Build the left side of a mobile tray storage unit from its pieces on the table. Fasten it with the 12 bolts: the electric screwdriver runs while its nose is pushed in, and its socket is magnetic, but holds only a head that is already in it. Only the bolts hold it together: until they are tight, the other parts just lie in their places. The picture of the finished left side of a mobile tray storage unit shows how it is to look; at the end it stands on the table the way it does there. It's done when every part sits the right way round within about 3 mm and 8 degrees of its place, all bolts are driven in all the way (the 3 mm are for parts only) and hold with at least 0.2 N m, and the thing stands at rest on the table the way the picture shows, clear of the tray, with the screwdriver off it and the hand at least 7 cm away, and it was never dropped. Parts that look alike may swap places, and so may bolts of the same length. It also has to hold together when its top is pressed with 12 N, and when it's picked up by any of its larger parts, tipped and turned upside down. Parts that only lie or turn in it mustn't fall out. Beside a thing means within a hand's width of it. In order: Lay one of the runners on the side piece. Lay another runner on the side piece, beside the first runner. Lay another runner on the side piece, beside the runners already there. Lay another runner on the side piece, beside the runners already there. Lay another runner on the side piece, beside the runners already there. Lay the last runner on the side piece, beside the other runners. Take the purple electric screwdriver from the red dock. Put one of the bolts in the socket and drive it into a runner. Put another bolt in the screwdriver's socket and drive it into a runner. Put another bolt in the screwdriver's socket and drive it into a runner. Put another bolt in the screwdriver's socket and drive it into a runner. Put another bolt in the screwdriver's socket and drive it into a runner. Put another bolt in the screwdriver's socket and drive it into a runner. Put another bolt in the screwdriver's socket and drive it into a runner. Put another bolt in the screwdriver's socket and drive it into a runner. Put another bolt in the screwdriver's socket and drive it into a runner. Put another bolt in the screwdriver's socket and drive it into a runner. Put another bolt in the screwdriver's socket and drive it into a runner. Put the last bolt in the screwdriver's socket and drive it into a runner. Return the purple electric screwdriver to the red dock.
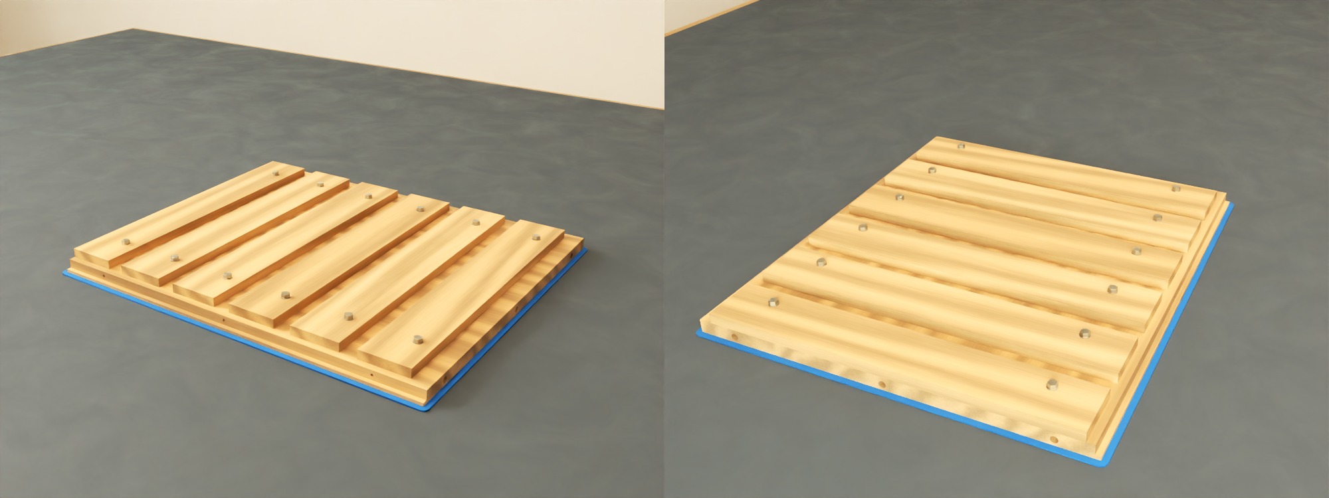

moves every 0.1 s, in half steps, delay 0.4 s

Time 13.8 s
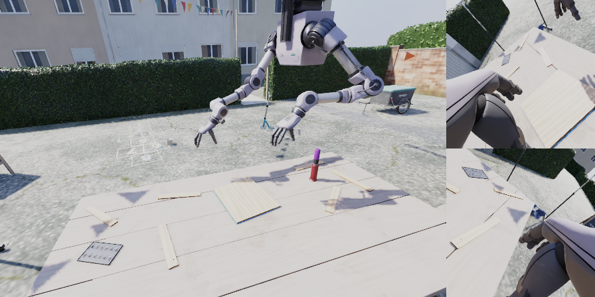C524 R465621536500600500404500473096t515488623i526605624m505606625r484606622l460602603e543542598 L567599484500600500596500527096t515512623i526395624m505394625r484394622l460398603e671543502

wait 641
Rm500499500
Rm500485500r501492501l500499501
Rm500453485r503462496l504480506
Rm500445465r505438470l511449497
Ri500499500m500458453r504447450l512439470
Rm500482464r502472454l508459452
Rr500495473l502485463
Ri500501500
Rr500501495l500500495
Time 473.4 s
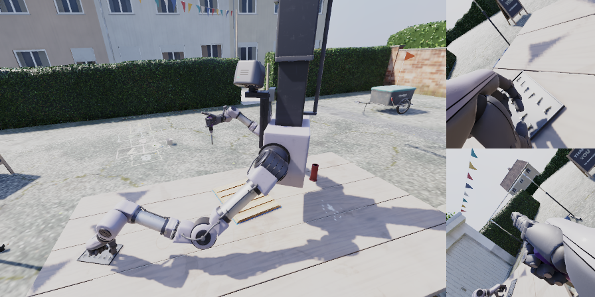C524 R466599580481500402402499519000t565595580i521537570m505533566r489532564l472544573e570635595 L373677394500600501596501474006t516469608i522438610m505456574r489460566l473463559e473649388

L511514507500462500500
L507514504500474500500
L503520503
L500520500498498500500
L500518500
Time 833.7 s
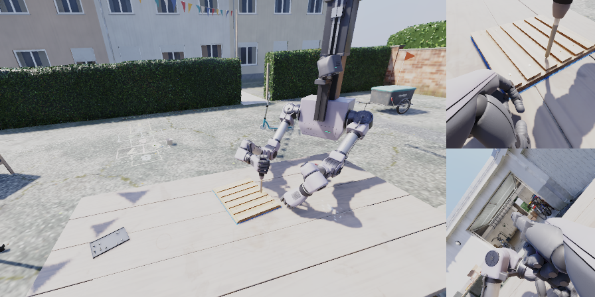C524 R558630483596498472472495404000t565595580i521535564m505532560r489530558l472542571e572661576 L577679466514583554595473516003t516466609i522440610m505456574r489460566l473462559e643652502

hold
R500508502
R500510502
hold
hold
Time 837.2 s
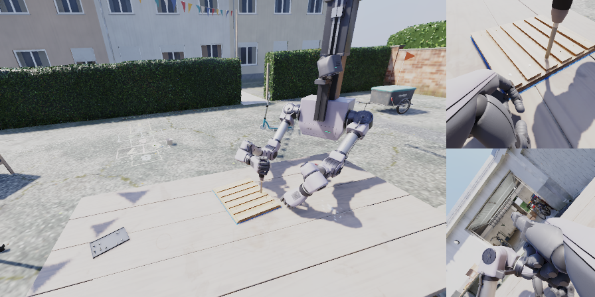C524 R558632482596499472472495404000t565595580i521535564m505532560r489530558l472542571e572661576 L577679466514583554595473516003t516466609i522440610m505456574r489460566l473462559e643652502

hold
hold
R498510501
hold
hold
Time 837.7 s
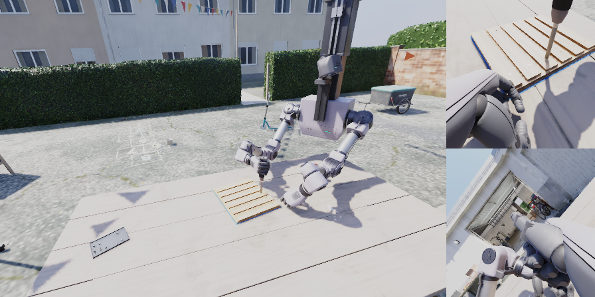C524 R558632483596499472472495404000t565595580i521535564m505532560r489530558l472542571e572661576 L577679466514583554595473516003t516466609i522440610m505456574r489460566l473462559e643652502

R500510502
hold
hold
hold
hold
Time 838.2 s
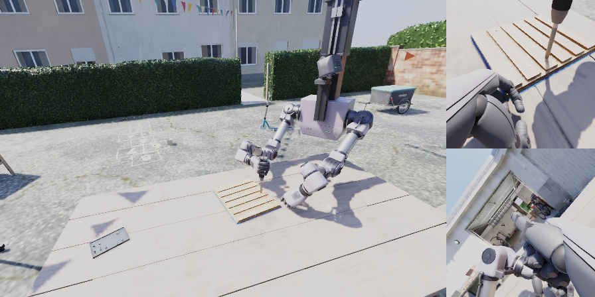C524 R558632482596499472472495404000t565595580i521535564m505532560r489530558l472542571e572661576 L577679466514583554595473516003t516466609i522440610m505456574r489460566l473462559e643652502

R498512501
hold
R500510502
hold
Rm500504497r500502497l500500498
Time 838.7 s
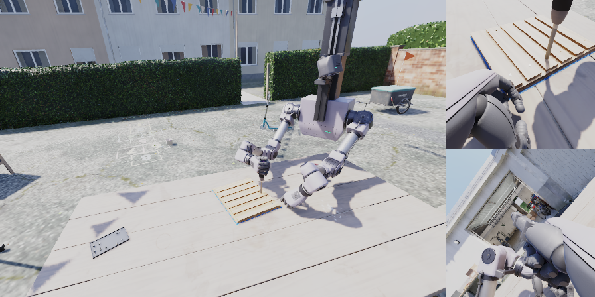C524 R558632482596499472472495404000t565595580i521535564m505532560r489530558l472542571e572661576 L577679466514583554595473516003t516466609i522440610m505456574r489460566l473462559e643652502

hold
hold
hold
hold
hold
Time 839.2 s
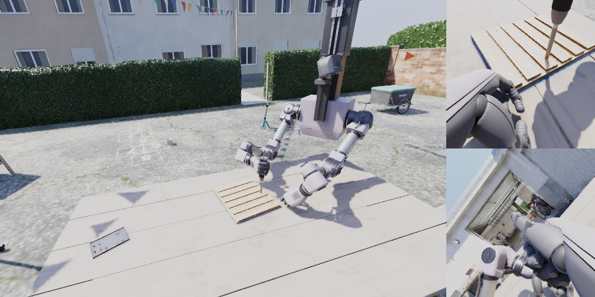C524 R558632482596499472472495404000t565595580i521535564m505532559r489530558l472541571e573661576 L577679466514583554595473516003t516466609i522440610m505456574r489460566l473462559e643652502

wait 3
R498506501
R498502501
R500498502
R500494502
R498490501
R498482501
R498472500r500501497
R499472498
